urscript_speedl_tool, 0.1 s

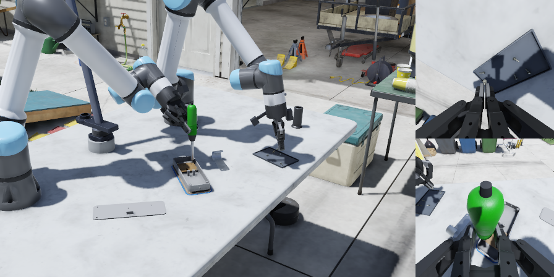R -49 600 1497, 61 61 -51, -64 0 -77, 31. L 279 678 1539, 19 97 -14, -1 14 99, 2. Camera 758, 1 40 92, 100 -2 0

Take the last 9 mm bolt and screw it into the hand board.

speedl(in_tool([0.000, 0.000, 0.000, 0.00, 0.00, 0.00]), a=5) # right
rq_move(190) # right
speedl(in_tool([0.065, -0.011, -0.061, 0.23, 0.44, -0.51]), a=5) # left
rq_move(255) # left
